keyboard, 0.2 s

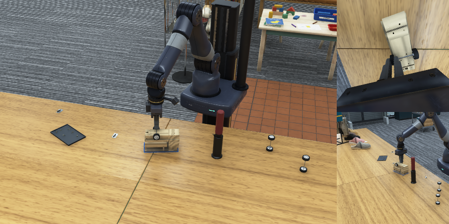R -43 1023 1543, 0 100 -1, 4 -1 -100, 9. Base. Camera 1120, 0 53 85, 100 -1 0

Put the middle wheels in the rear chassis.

> z15
